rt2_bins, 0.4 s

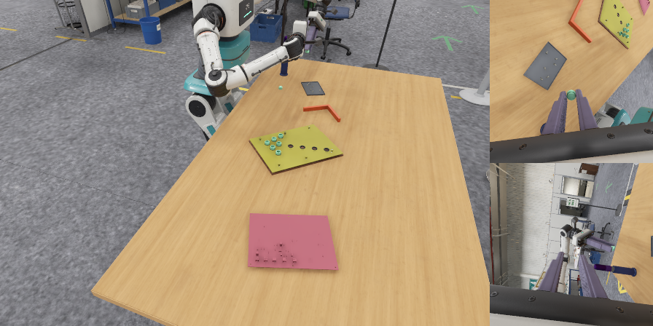R 430 -56 362, 0 100 0, 0 0 -100, 32. L 417 188 185, -10 -59 -80, -31 -75 59, 19. Base. Camera 644 -1460 783, -25 72 -64, 94 33 0

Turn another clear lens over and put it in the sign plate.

0 127 138 127 128 128 128 192 130 88 167 76 143 140 226 128 128 128
